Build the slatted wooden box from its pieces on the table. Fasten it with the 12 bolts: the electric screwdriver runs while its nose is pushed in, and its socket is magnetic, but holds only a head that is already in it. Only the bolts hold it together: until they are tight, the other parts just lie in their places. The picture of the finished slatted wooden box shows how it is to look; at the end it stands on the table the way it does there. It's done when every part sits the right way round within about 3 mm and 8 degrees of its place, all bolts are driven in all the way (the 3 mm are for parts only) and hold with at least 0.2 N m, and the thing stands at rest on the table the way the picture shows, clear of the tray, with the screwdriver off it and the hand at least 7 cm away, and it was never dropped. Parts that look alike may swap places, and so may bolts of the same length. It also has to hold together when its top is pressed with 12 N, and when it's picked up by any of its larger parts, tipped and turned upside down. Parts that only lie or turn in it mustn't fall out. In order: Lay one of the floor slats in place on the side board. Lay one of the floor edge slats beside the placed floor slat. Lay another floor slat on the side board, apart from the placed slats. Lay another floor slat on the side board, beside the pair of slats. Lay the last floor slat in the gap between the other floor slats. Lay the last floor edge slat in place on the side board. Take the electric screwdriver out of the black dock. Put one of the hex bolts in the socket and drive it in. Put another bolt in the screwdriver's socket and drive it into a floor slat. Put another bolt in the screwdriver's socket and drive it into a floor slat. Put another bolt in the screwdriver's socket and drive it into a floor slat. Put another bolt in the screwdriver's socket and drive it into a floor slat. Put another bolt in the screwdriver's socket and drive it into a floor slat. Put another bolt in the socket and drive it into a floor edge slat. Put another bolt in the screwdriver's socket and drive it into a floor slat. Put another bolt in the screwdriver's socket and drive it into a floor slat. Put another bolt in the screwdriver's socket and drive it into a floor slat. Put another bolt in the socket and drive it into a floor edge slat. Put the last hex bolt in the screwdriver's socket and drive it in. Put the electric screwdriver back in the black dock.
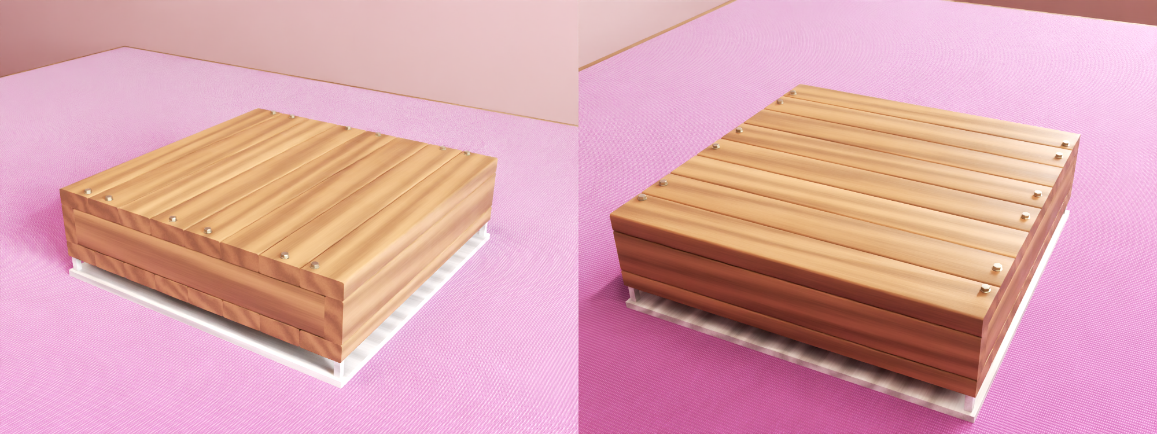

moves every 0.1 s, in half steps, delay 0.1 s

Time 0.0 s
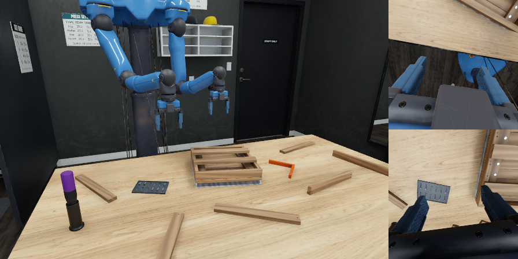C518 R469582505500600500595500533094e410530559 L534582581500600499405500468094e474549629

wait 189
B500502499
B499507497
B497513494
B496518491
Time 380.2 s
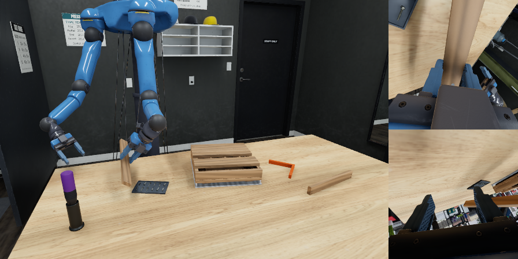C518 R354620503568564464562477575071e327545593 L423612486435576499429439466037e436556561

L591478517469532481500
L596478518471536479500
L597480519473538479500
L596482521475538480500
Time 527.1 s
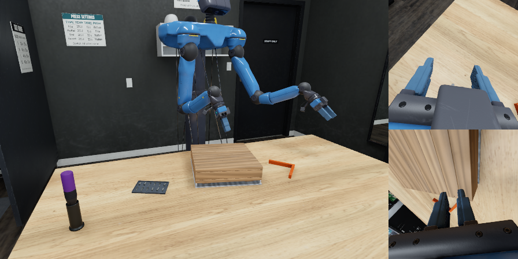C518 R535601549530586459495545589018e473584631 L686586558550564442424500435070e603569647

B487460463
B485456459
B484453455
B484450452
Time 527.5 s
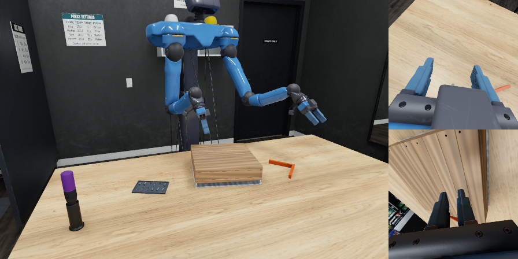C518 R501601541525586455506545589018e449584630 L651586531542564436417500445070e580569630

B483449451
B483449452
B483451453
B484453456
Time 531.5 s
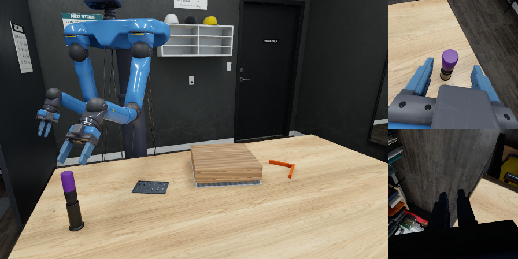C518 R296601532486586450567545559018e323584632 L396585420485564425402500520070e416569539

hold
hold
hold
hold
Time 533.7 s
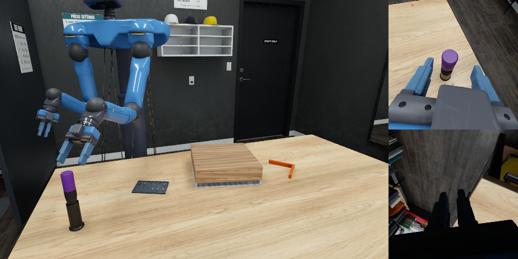C518 R296601532486586450567545559018e323584632 L396586420485564425402500520070e416569539

L507528498
L508542491
L505550484
L502550476
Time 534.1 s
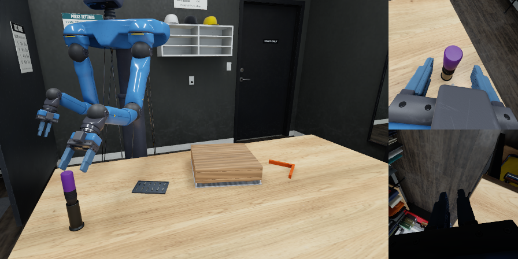C518 R296601533486586450567545559018e323584632 L397596417485565425402500520070e417569539

L497544469
L495534468
L494526472
L494518482
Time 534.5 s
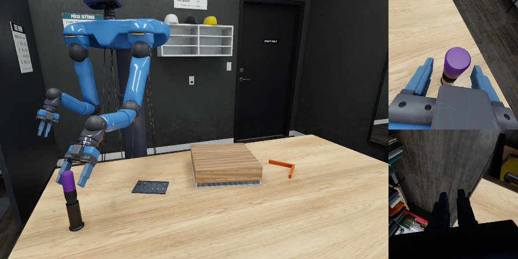C518 R296601532486586450567545559018e323584632 L396603410485564425402500519070e416565534

L496510489
hold
L498498499
hold
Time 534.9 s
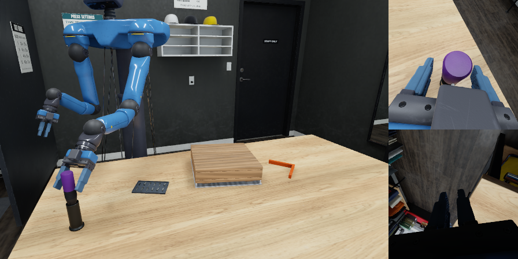C518 R296601532486586450567545559018e323584632 L396604409485564425402500520070e415564532

hold
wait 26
L501504496
L500508490
L500508487
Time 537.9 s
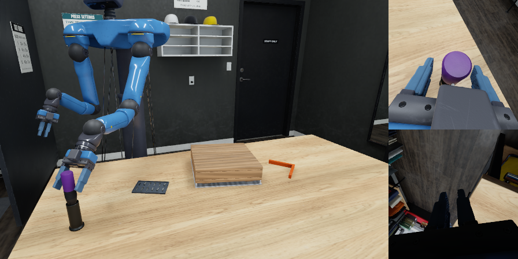C518 R296601533486586450567545559018e323584632 L396605408485564425402500519070e415563531

L499508489
L499504492
hold
hold
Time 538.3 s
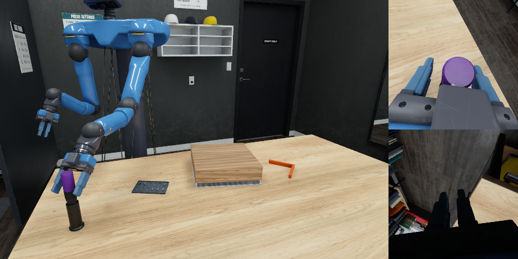C518 R296601532486586450567545559018e323584632 L395606406485564425402500519070e415561529

L500500503500500500460
L500500500500500500460
L500500500500500500460
L500498500500500500460
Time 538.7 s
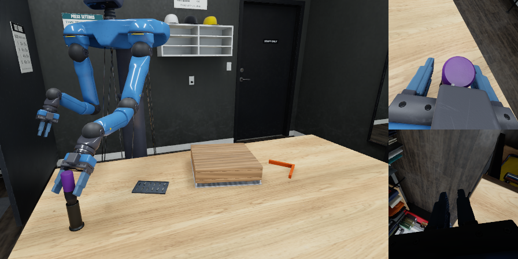C518 R296601532486586450567545559018e323584632 L395606406485564425402500519046e415561529

L500498500500500500460
L500500500500500500490
L500500500500500500490
L500500500500500500490
hold
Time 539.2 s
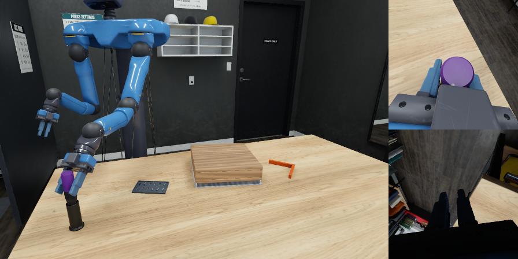C518 R296601532486586450567545559018e323584632 L395606406485564425402500519041e415561529

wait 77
L502498501
L502492501
L499480502
L499460502
L499442502
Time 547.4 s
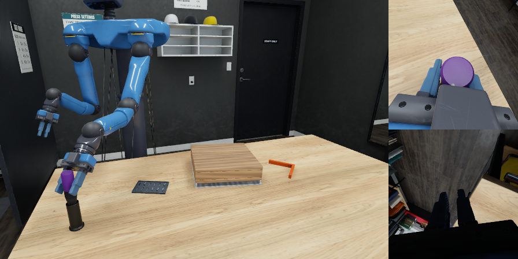C518 R296601532486586450567545559018e323584632 L395603406485565425402500519041e415562529

L499430502
L499424502
L500422500
L500422500
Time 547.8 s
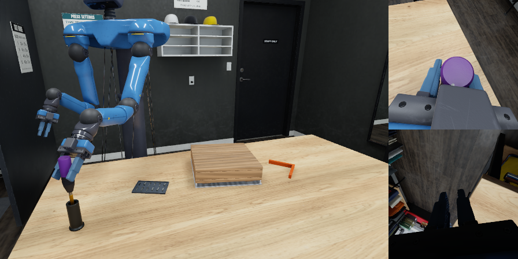C518 R296601532486586450567545559018e323584632 L395589407485565425402500520041e415561529

L500426500
L500436500
L500454500
L500470500
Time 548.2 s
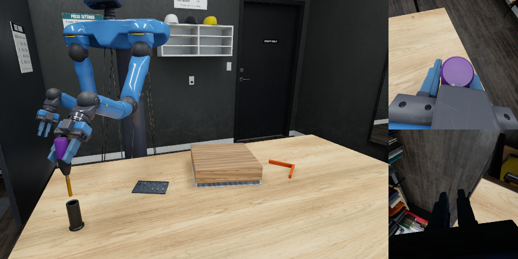C518 R296601532486586450567545559018e323584632 L395575406485565425402500520041e415559526

L500484500
hold
hold
hold
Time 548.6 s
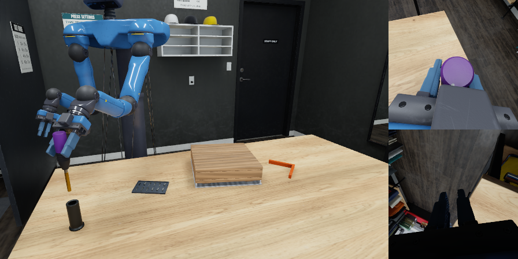C518 R296601532486586450567545559018e323584632 L395573406485564425402500520041e415558526

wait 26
R499492502 L500490503
R499482502e500482500 L500478503e500482500
R502476501e500472503 L500472500
R502484501 L500480500
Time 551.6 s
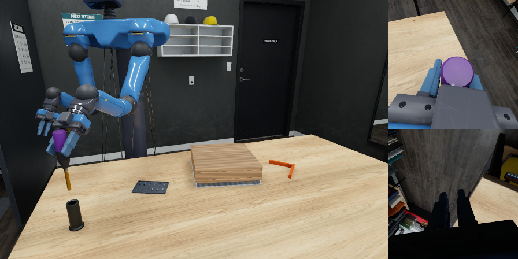C518 R296597532486586450567545559018e323580632 L395569406485564425402500520041e415555525

L500494503
hold
hold
hold
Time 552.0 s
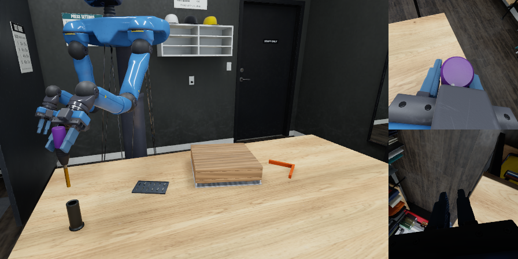C518 R296597532486586450567545559018e323580632 L395569406485565425402500520041e415555526

hold
R500498503
hold
hold
hold
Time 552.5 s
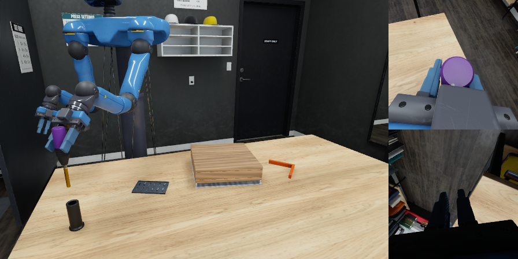C518 R296597532486586450567545559018e323580632 L395569406485564425402500520041e415555525

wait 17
B500501502
B498504511
B495508524
B492514538
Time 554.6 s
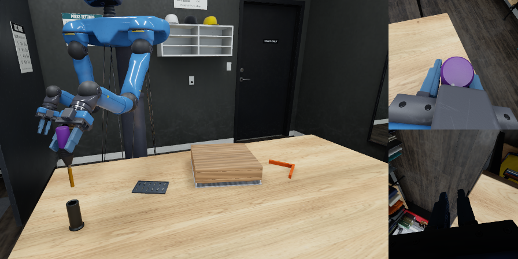C518 R301597530489586450565544561018e325580630 L404569407488565425401501516041e420554527

B489518550
B487522559
B485524566
B484525571
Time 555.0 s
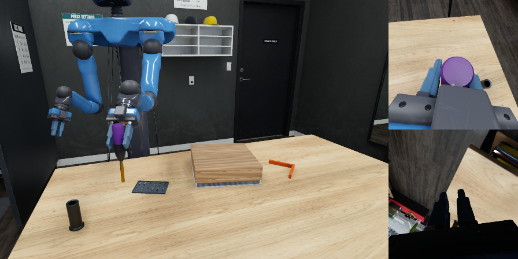C518 R334597520498586449552545573018e335580624 L460569421503565424400500496041e446554540

B484525572
B485524569
B486522564
B488519557
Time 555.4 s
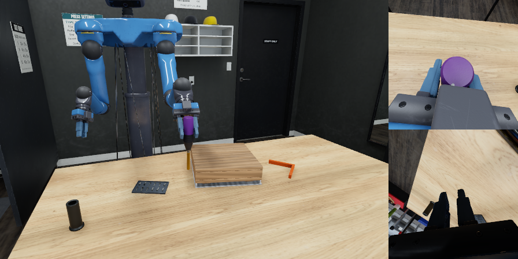C518 R364597518508586449537545581018e347580619 L506569444517564426403500477041e474555560

B490516546
B493512533
B496507519
B499503509
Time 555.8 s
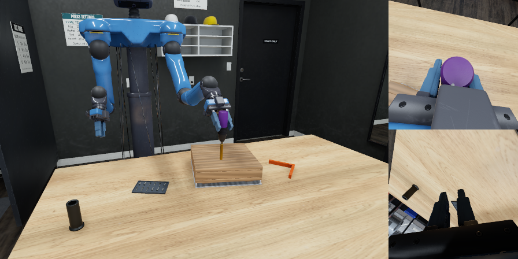C518 R382596520513586450528545585018e354580618 L531569461525564428406500467041e486555573

B502504511
B504509524
B505515538
B506520549
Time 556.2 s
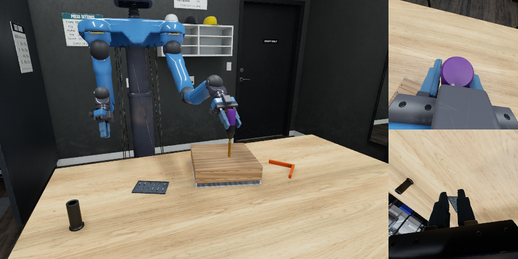C518 R396597517518586452521544587018e359580614 L550568472532564431409501458041e495554579

B507524559
B508527566
B508528570
B508528571
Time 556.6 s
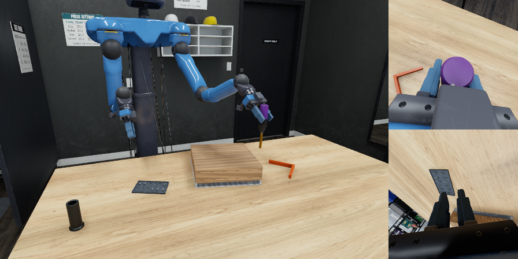C518 R435597518527586456502545589018e377580606 L595569506545565438419500441041e517554598

B508526570
B508525565
B507522557
B506518547
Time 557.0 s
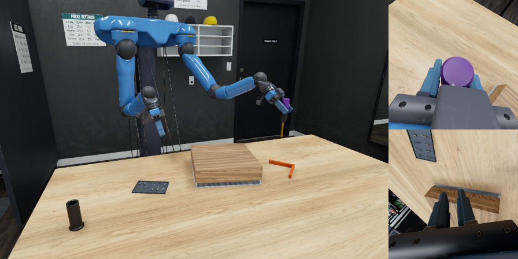C518 R468597527535586462485545588018e395580601 L627569545556565448432500427041e534554621

B504513535
B502508521
hold
hold
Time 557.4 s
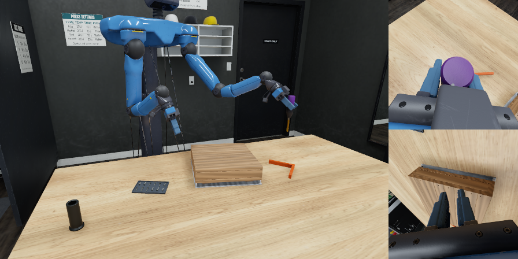C518 R477597530537586464481545587018e402580601 L635569557559564451436500423041e539555630

hold
hold
hold
hold
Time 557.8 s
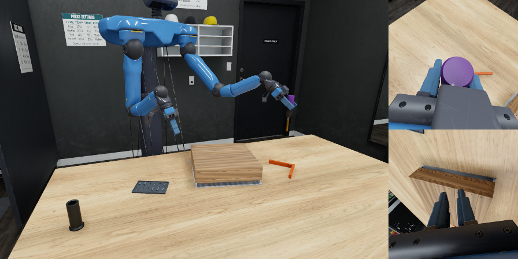C518 R476597529537586464481545587018e402580601 L634569556559565451436500423041e538555630

hold
hold
hold
hold
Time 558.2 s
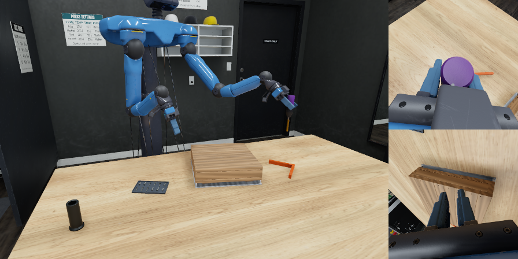C518 R476597530537586464481545587018e402580601 L634569556559564451436500423041e539555630

hold
hold
hold
hold
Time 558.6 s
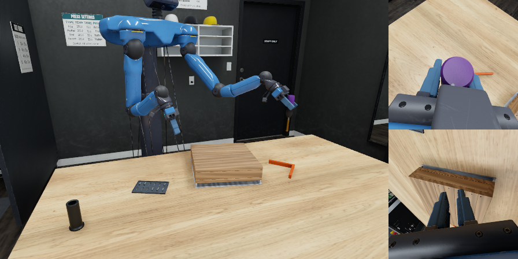C518 R476597530537586464481545587018e402580601 L634569556559564451436500423041e539555630

hold
hold
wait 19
R498500499500500500494
R496504492502496501500
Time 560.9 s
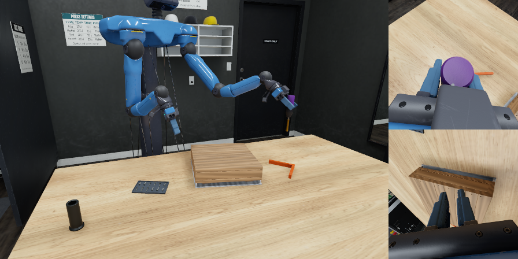C518 R476597530537586464481545587018e402580601 L634569556559564451436500423041e539555630

R493510484502490504500
R489520468504480508500
R486530450507472511500
R481540434507464513500
